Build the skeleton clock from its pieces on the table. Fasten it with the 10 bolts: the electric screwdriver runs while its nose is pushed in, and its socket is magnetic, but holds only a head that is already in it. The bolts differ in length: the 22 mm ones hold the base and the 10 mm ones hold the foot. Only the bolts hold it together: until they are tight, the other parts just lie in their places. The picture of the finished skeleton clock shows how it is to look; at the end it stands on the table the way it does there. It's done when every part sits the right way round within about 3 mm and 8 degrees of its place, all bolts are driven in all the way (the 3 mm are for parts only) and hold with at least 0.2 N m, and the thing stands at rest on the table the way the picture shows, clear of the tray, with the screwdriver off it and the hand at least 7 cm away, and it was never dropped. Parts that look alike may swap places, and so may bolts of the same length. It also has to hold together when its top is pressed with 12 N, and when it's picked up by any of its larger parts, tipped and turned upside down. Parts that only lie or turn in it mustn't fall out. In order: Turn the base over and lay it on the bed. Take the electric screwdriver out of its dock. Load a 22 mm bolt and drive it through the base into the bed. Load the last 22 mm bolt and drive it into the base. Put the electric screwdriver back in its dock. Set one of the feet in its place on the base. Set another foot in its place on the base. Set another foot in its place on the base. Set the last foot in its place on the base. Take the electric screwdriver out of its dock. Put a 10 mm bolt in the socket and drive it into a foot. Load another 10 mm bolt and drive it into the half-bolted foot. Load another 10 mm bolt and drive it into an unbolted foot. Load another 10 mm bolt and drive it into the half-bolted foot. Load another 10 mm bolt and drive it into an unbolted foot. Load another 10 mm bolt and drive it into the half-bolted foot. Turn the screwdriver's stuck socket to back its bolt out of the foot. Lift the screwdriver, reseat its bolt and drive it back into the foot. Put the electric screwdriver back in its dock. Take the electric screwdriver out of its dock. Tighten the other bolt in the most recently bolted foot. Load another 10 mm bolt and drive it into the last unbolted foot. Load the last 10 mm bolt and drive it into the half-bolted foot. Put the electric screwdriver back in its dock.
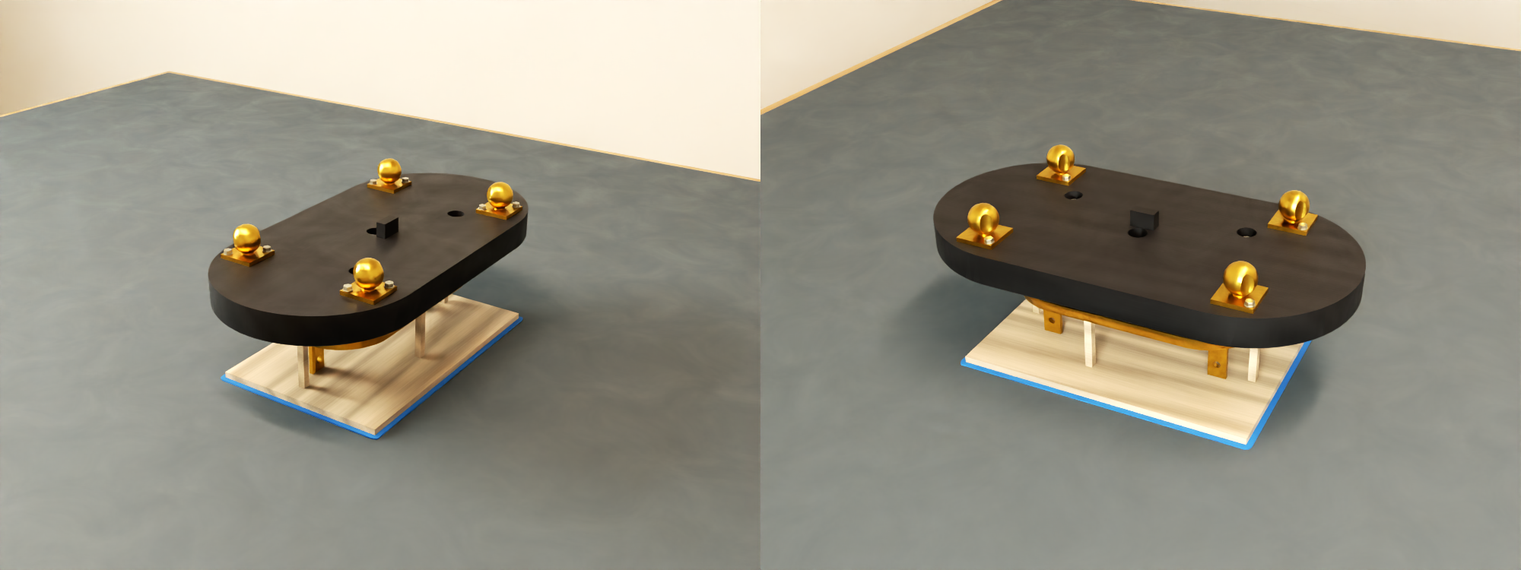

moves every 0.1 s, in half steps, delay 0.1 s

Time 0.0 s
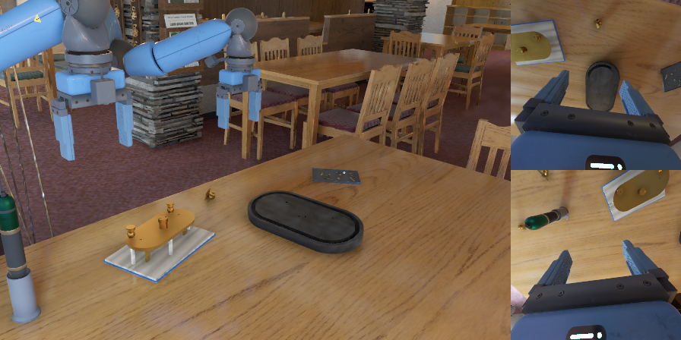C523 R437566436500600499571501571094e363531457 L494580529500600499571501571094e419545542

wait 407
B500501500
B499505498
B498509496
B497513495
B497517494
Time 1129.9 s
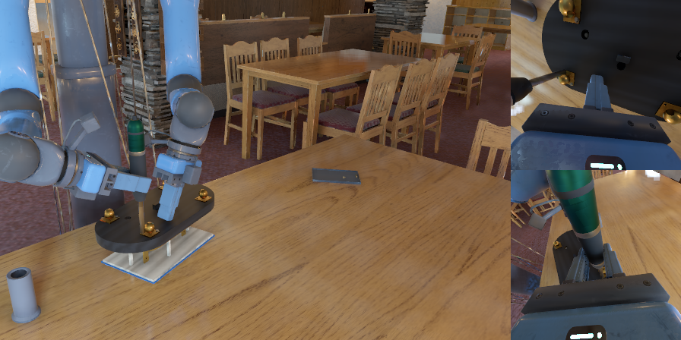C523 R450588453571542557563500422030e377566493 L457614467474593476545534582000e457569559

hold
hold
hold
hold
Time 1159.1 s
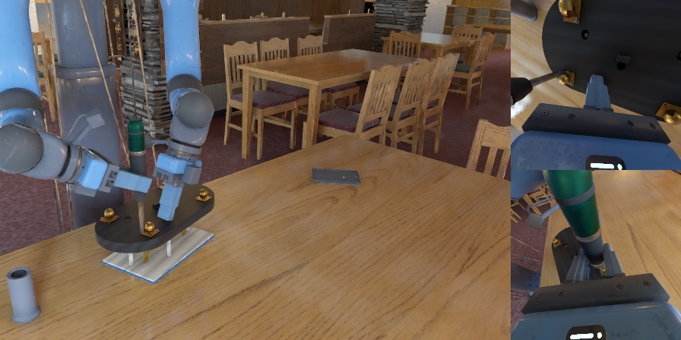C523 R450588453569547555563500422030e378566494 L457614467474593475545534582000e457569559

hold
hold
hold
hold
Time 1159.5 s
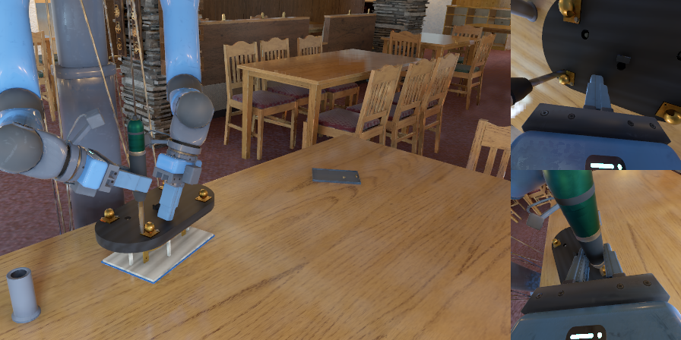C523 R450588453569547555563500422030e378566494 L457614467474593475545534582000e457569559

hold
hold
hold
hold
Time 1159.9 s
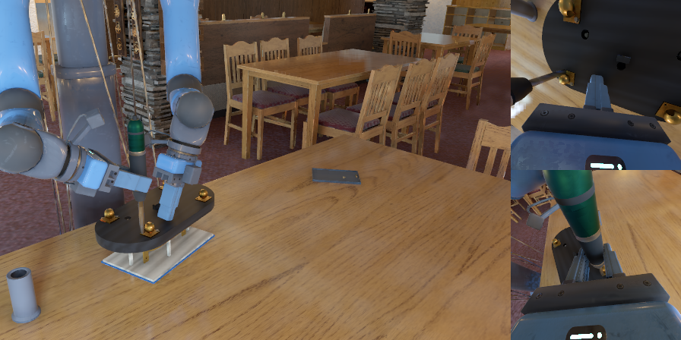C523 R450588453569547555563500422030e378566494 L457614467474593475545534582000e457569559

hold
hold
hold
hold
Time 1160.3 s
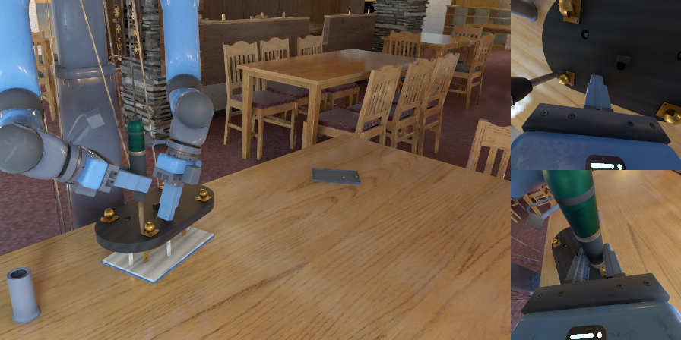C523 R450588453569547555563500422030e378566494 L457614467474593475545534582000e457569559

R500484502
R500482502
hold
hold
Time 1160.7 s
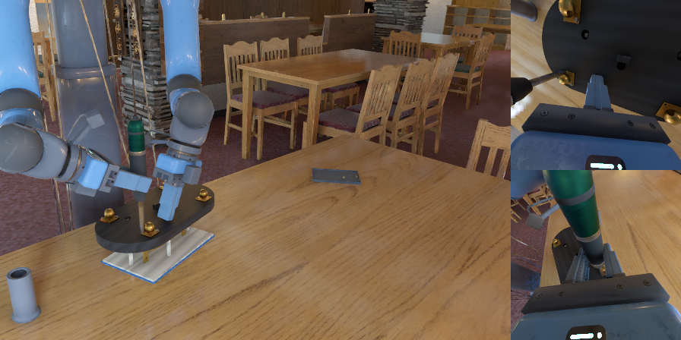C523 R450588453569547555563500422030e378566494 L457614467474593475545534582000e457569559

hold
hold
hold
hold
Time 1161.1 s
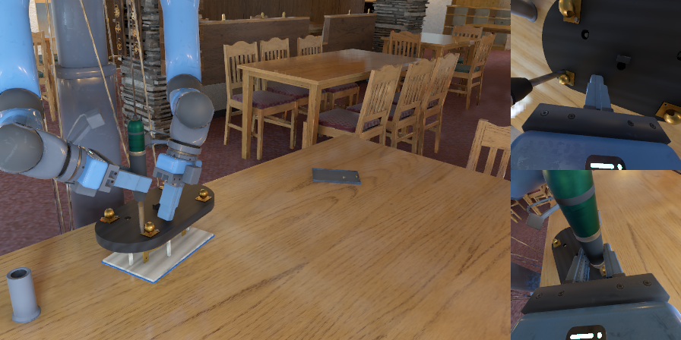C523 R450588453569547555563500422030e378566494 L457614467474593475545534582000e457569559

hold
hold
hold
hold
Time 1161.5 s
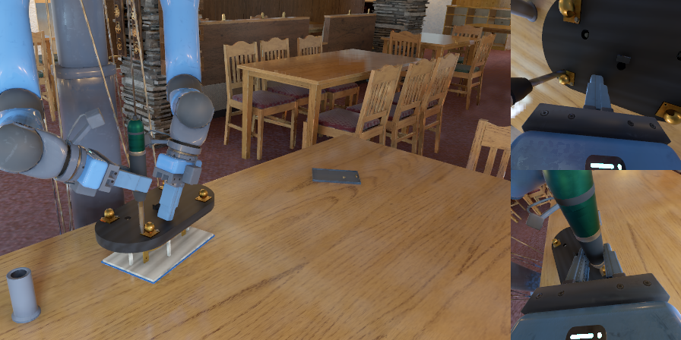C523 R450588453569547555563500422030e378566494 L457614467474593475545534582000e457569559

hold
hold
hold
hold
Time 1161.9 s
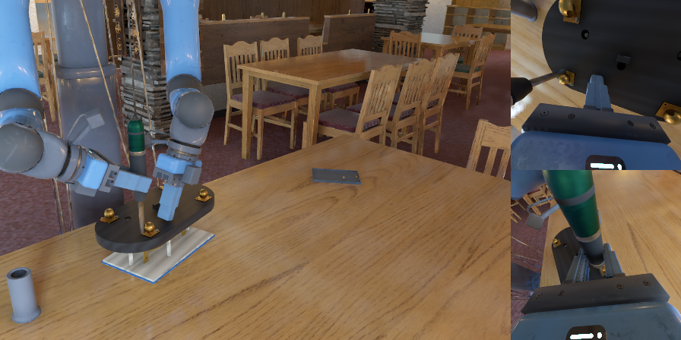C523 R450588453569547555563500422030e378566494 L457614467474593475545534582000e457569559

hold
hold
hold
hold
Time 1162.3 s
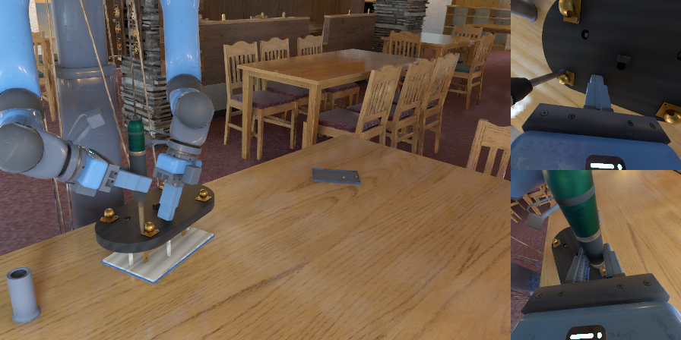C523 R450588453569547555563500422030e378566494 L457614467474593475545534582000e457569559

hold
hold
hold
hold
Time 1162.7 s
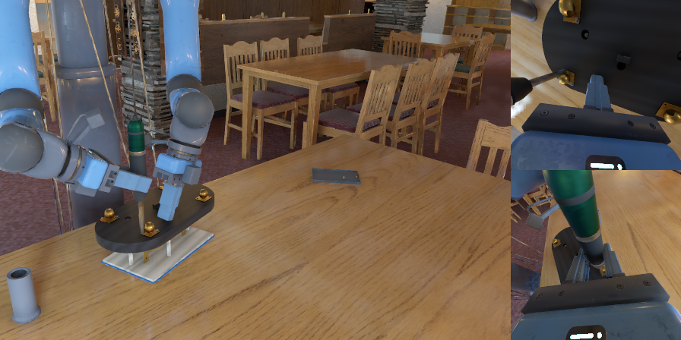C523 R450588453569547555563500422030e378566494 L457614467474593475545534582000e457569559

hold
hold
hold
hold
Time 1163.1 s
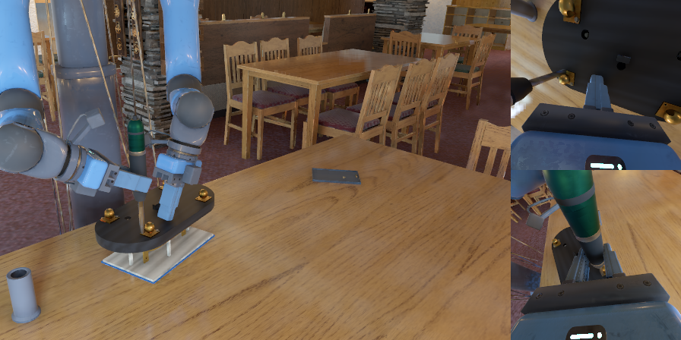C523 R450588453569547555563500422030e378566494 L457614467474593475545534582000e457569559

hold
hold
hold
hold
